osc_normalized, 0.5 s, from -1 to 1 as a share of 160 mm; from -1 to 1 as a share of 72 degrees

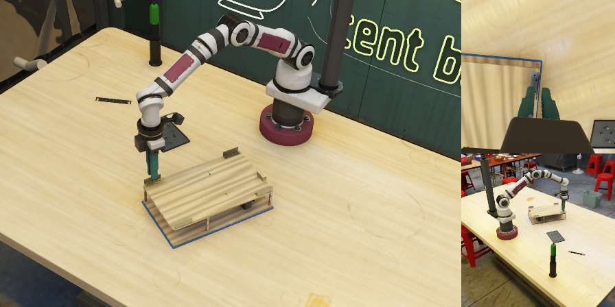R 489 -161 100, 0 0 -100, -47 -88 0, 10. Camera 1498 624 1301, -66 -36 -66, -52 85 5

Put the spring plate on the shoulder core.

[-0.257, -0.287, 0.102, 0.006, 0.010, -0.229, 0.31]
